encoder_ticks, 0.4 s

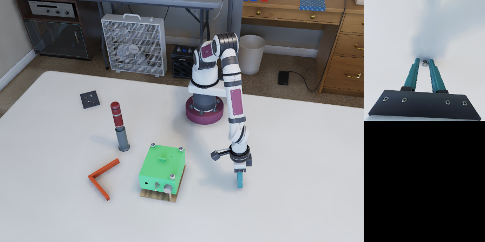R joints -26 45 102 1 36 -92, 367 202 778, -2 9 -100, -98 -18 0, 25. Camera 1150 214 1787, -71 -20 -68, -24 97 -3
1753,2565,3207,2056,2460,1002,25

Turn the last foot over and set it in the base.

1844,2571,3235,2354,2474,645,25
